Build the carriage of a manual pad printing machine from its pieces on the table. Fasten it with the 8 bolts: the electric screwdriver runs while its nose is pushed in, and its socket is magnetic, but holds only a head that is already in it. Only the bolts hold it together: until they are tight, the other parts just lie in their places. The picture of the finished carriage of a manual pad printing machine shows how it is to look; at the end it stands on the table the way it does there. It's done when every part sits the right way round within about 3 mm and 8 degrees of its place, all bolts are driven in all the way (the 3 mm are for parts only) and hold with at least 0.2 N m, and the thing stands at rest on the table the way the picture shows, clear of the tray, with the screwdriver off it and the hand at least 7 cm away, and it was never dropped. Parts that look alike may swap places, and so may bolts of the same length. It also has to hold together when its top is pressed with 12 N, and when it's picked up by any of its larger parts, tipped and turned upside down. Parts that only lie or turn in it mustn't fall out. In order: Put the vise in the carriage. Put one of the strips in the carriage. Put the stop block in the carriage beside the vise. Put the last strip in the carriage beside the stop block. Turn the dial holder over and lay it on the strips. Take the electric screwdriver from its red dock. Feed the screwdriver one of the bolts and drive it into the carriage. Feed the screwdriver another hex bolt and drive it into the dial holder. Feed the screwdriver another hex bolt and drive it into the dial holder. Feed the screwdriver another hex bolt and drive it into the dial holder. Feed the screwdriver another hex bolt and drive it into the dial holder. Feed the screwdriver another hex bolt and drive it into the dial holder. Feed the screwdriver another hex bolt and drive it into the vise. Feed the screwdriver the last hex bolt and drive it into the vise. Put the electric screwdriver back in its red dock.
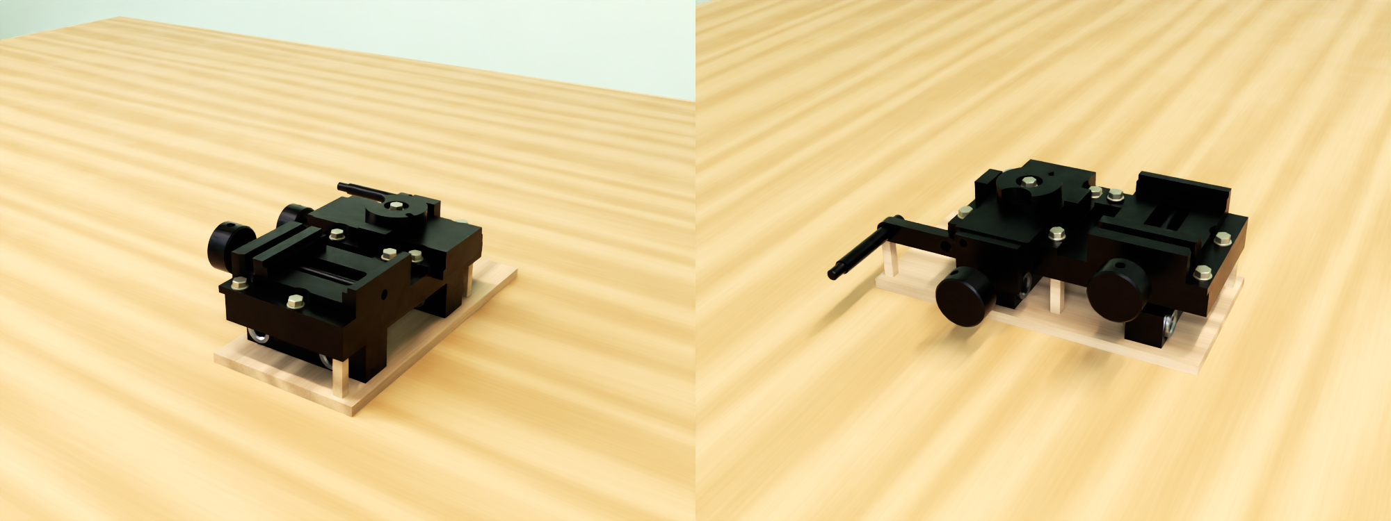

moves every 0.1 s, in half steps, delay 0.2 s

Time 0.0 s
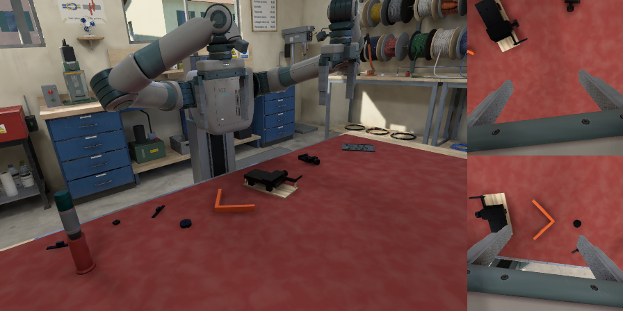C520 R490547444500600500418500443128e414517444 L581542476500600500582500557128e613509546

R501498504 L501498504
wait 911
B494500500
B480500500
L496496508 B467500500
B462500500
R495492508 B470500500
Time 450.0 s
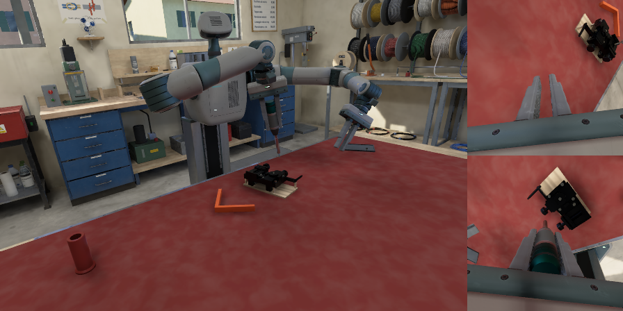C520 R531565491516597516401516503034e443522454 L601599515447579469418443496017e634535621

R433504516484454510500 L564510560551422501500
R433502516486454509500 L564508560549420499500
R433504514486454509500 L564512560547418500500
R436510512486456507500 L563510558544418499500
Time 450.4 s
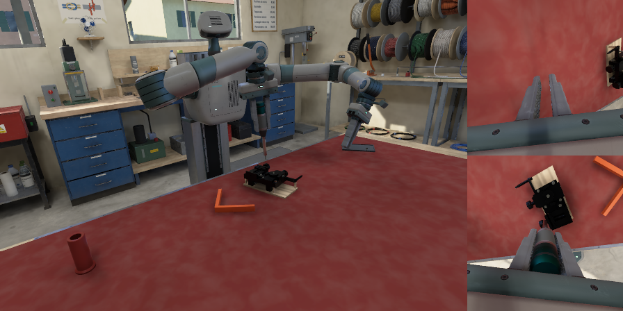C520 R520567493507599509404509472034e440520453 L613601526459587475436452440017e634529627

R443520512488460507500e485502499 L564510560540416498500
R455528510491468505500e485500499 L564510560537416497504e498478524
R470528506495480504500 L562510560535414496500
R484522504 L562508560532414495500
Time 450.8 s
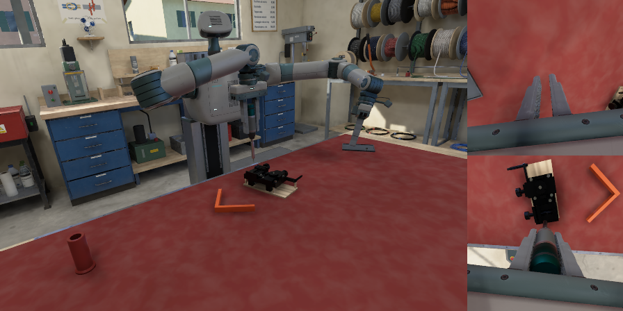C520 R510570496501600502414502449034e437520453 L624603536470593480473472408020e634525632

L562508560531412493500
R496504501 L564508560529412492500
L564508560526410489500
L562508560523410487500
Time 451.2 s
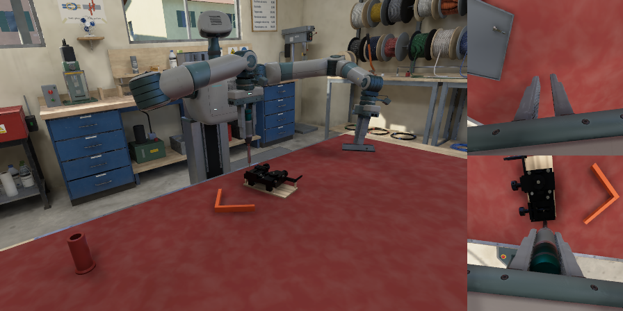C520 R507573496500600501418500443034e436521453 L634605545480597485515488402021e633522638

L561508563523410487500e497490514
L560510559521414488504
L555522552521422488500
L541530543516438490497
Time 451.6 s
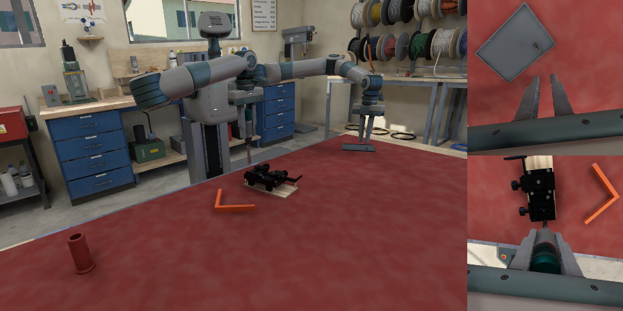C520 R507574496500600501418500443034e436521453 L646607556493600493567499426021e633521642

L525536527511462494500
L509530514505480496500
L502518506
hold
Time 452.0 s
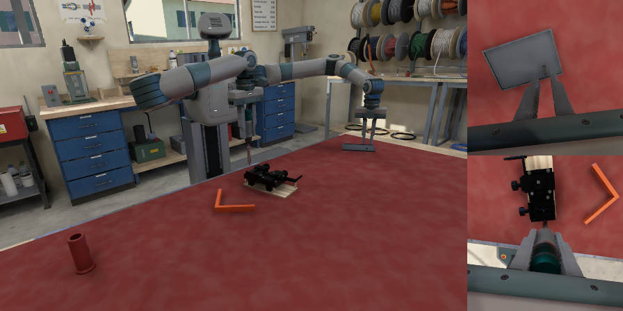C520 R507574496500600501418500443034e436521453 L653613562499600500588501452022e633522643

hold
hold
hold
hold
hold
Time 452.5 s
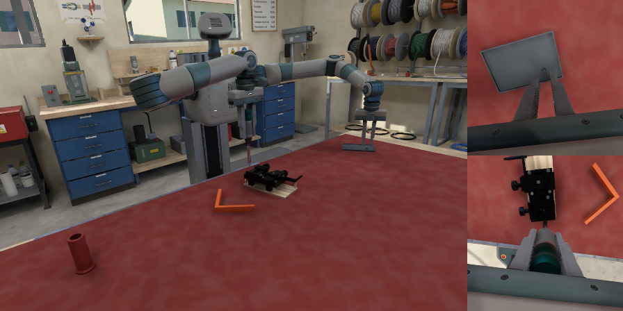C520 R507574496500600501418500443034e436521453 L653614563500600500589500454022e633522642

hold
hold
hold
hold
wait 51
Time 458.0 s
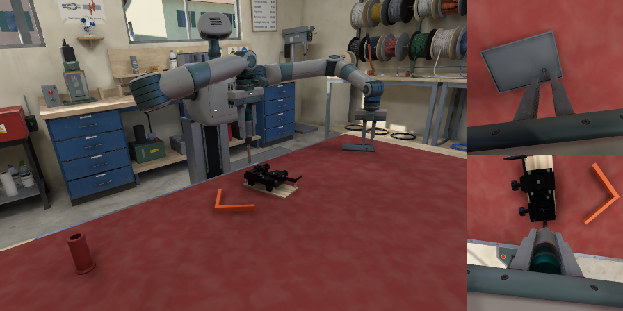C520 R507574496500600501418500443034e436521453 L653614563500600500589500454022e633522642

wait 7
R498500501 L498500501500500500495
R498504501 L499506504
R498512501e502504499 L501514508500502500496
R498518501 L501520508e502506495
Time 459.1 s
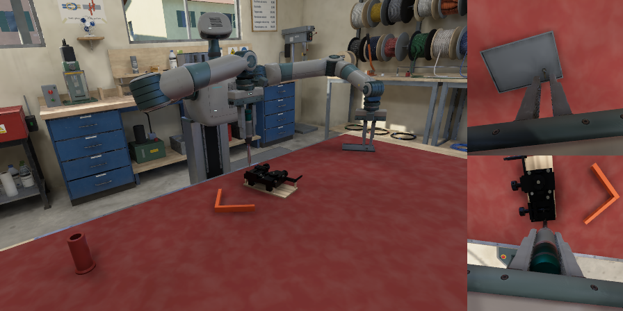C520 R507574496500600501418500443034e436521453 L653615563500600500589500454017e633522642

R498520501 L500522506
R498520501 L499522504
R497514499 L499514503
R501506496
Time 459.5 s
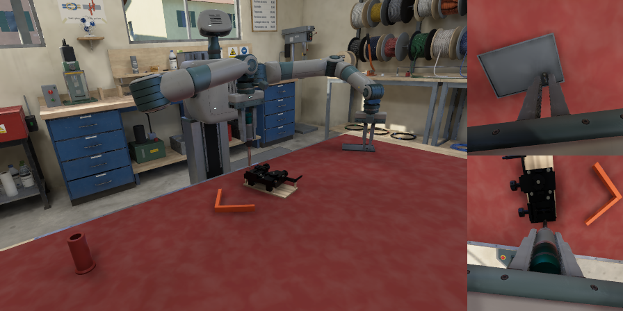C520 R507577496499600501418500443034e436522453 L654618564500600501588501453014e633523642

R501500497 L498500501500500500494
R503502501
R500502506 L498496501
R496500508 L501492504
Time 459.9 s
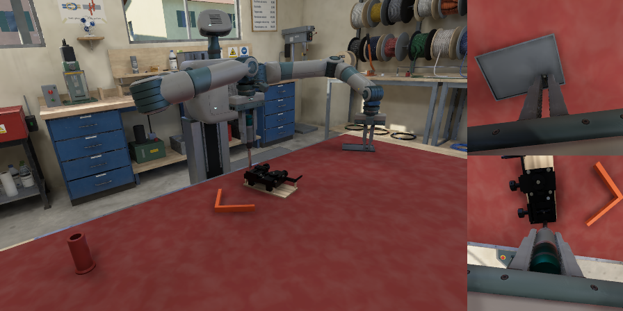C520 R508578496499600502418500443034e436524453 L654620564500600501588501453008e633524642

R492500507 L503492508
R491500503 L505494509499500498497
R489500498 L503498509499500498504
R492500495
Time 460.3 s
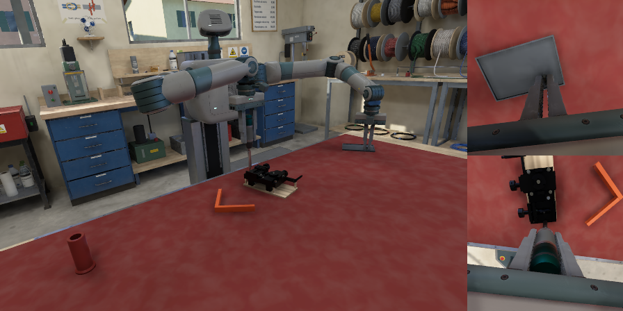C520 R508578496499600500418500443034e436523453 L655619565500600501588501453009e633524642

R495502493501500502500 L499498504500500500515
R503500497 L498498501500500500504
R504500501
R502502506 L497500497
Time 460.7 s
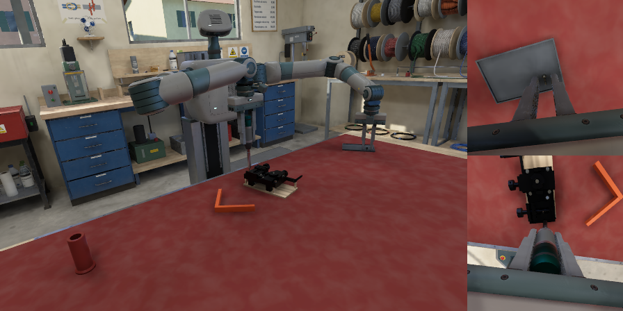C520 R507579496500600501418501443034e434524453 L655619566500600500588500453024e633524643

R498502505 L495502493
R494502502 L493504492
L494504494
R497500499
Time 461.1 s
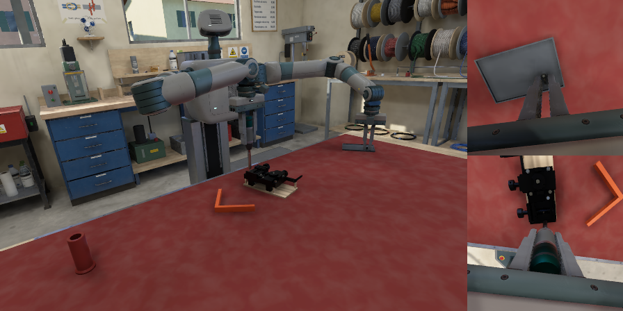C520 R507580496499600501418499443034e436524453 L655620565500600500588500453013e633524643

hold
L497500499500500500488
R498498501
hold
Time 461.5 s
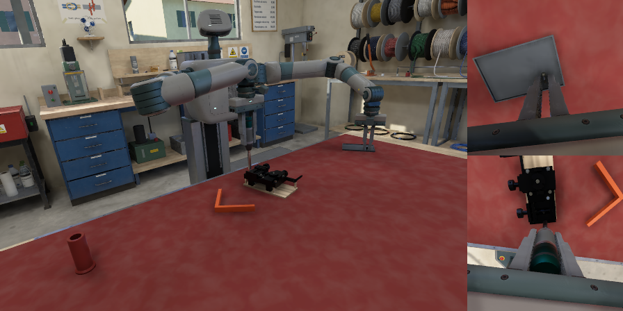C520 R507580496499600501418500443034e436525453 L655620564500600500588500453012e633524642

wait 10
R498498501 L496496499
R498502501 L496486499
R498508501 L492474495498508501500
R498510501 L478462480493528505500
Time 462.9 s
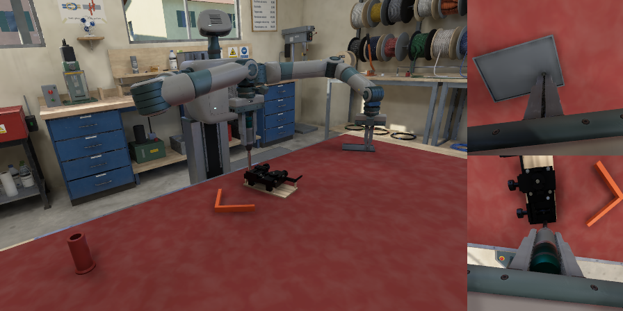C520 R507580496499600501418500443034e436525453 L655620564500600500588500453003e633524642

R496510501 L460460466488550507500
R498510501 L442468451483572511500
R497510499 L432478442479584512500
L426484435477590513500
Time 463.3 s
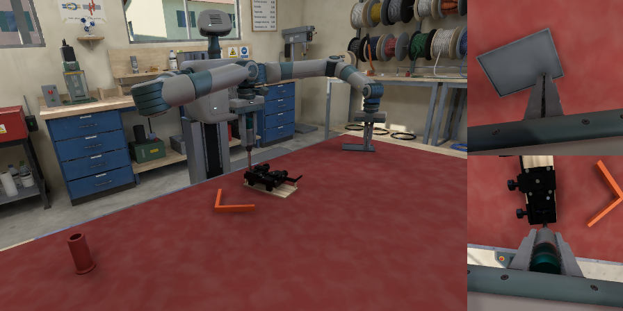C520 R507582496499600501418499443034e436526453 L652616562498600497581500442003e633523642

L425486433476590511500e504504469
R498506501 L425484433474592511500
L425484433474592509500
L425482433471590508500
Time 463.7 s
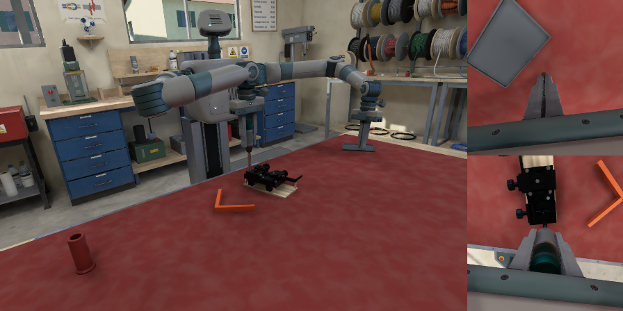C520 R507582496499600501418499443034e436526453 L640613551488599489544496410003e633524640

R498506501 L423482434468590505500
L424482436463588505500
R496506501 L424482436461588503500e502516463
L426484435458586502500
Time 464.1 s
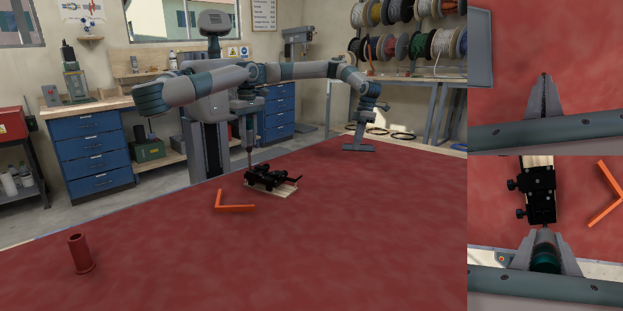C520 R508582496499600501418499443034e436526453 L628611541475595484493481402003e634526634

R496506501 L425482433456586501500
R498506501 L424482436453584500500
L424480436449582499500
R498506501 L424482438448580497500
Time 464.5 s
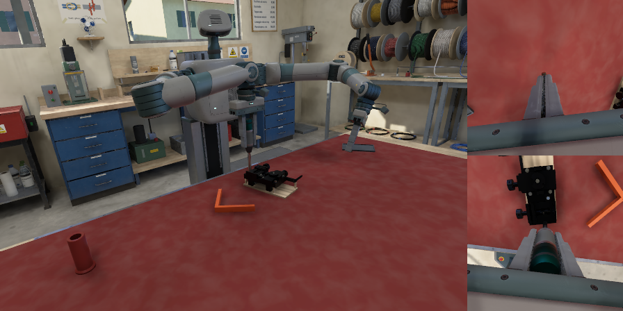C520 R507582496499600501418499443034e436526453 L617608531465591478453463420003e634529628

R498508501 L426482437446578496500
L426482435443576495500
L426482437440576494500e493536456
L426480437438574493500
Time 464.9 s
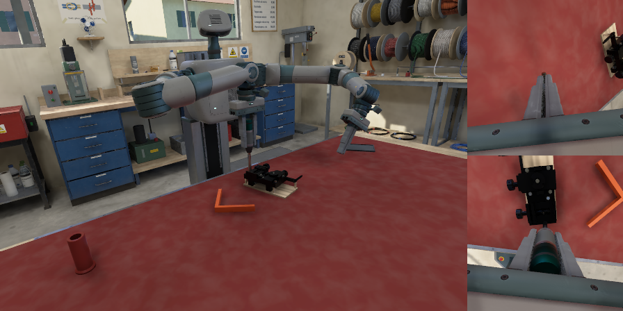C520 R507583496499600501418499443034e436526453 L603605519452583472422445470003e634534622

L426480437435572491500
L426480437433568490500
R498508501 L428480437431566491500
L428480437431564491500
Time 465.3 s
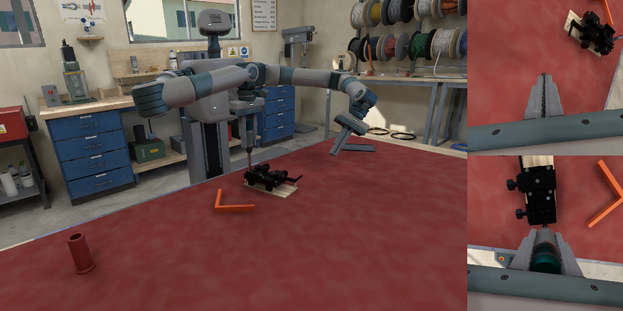C520 R507583496499600501418499443034e436526453 L591602509442575468419447525003e632540615

L427480439431562491500
L430482442433558490500
L439484448440552492500
R498506501 L452486460453542494500
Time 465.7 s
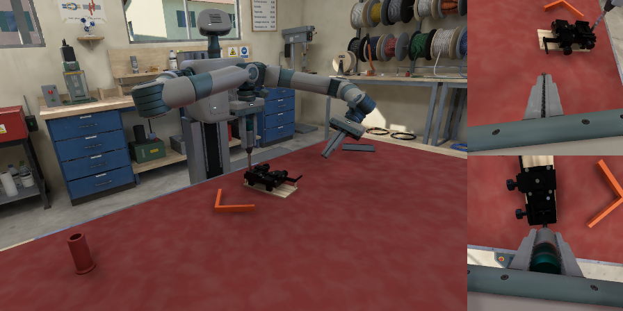C520 R507583496499600501418499443034e436527453 L579599498432564464435470570003e629549607

L467490474466528495500
R498508501 L481494488
L490496497491506499500
hold
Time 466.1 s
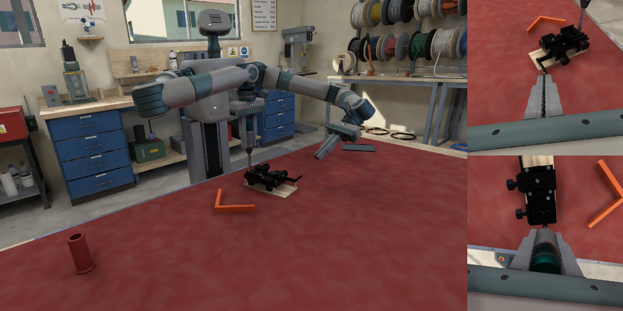C520 R507583496499600501418500443034e436527453 L571597491425556465456497590003e625556599

hold
hold
hold
hold
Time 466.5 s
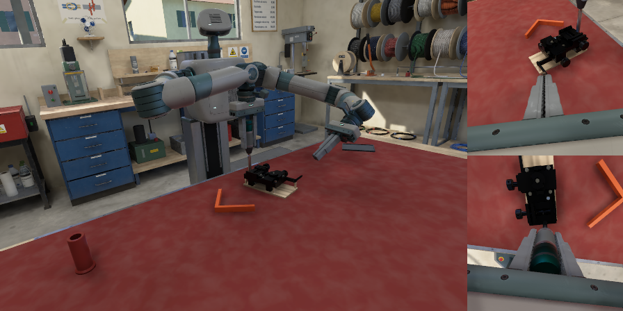C520 R507584496499600501418500443034e436527453 L570597490424555465458500591003e625557599

hold
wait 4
R498502501
R498494501
R498480501
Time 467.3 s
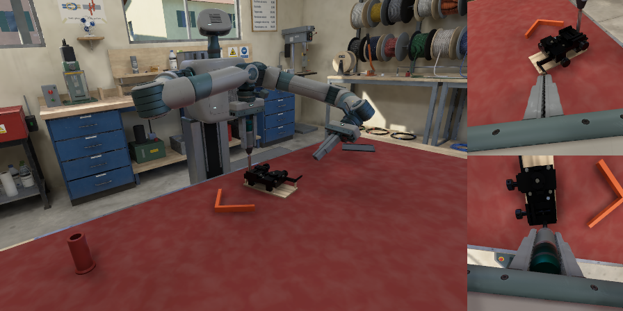C520 R507584496499600501418500443034e436527453 L570597490424555465458500591003e625557599

R500464500499500498500
R518452496502500495500 L498498501
R545446490504500488500
R574452482507500483500
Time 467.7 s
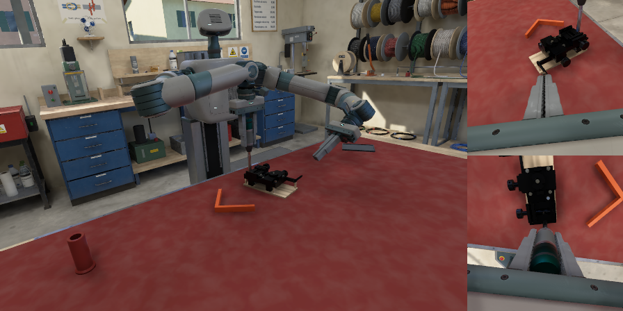C520 R507582496499600501418500443034e436526453 L570597490424555465458500591003e625557599

R596458476509500478500
R606460470512500474500
R610460469511500473500
R611460466511500473500
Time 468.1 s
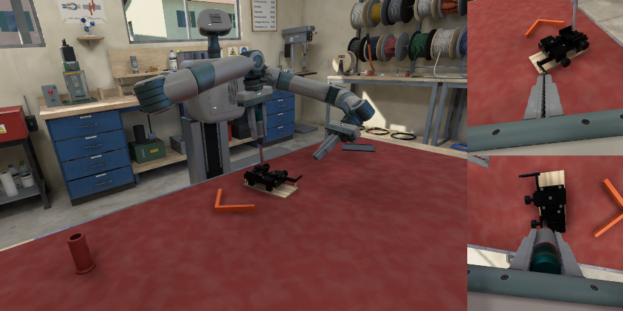C520 R520573492509599505418510443034e439523453 L570597490424555465458500591003e625557599

R612458468511500471500
R610460469511500471500
R608460470511500473500
R597472476510500475500
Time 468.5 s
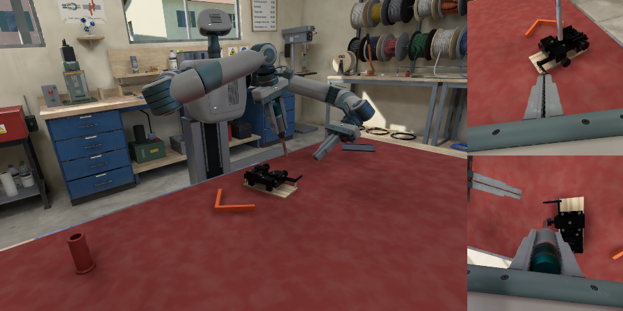C520 R539567487524596513421527445034e444525454 L570597490424555465458500591003e625557599

R583490483508502480500
R559506492503502486500
R535514498
R516512503
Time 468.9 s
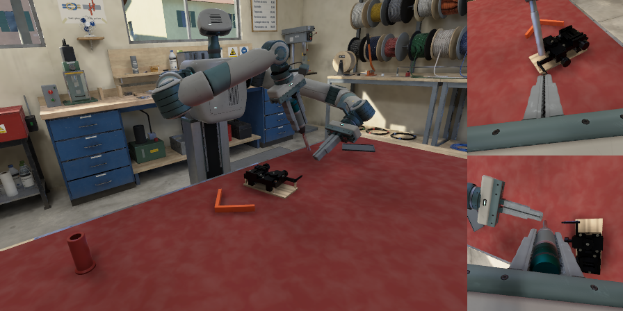C520 R555563483536592518425540447034e451527455 L570597490424555465458500591003e625557599

hold
hold
hold
hold
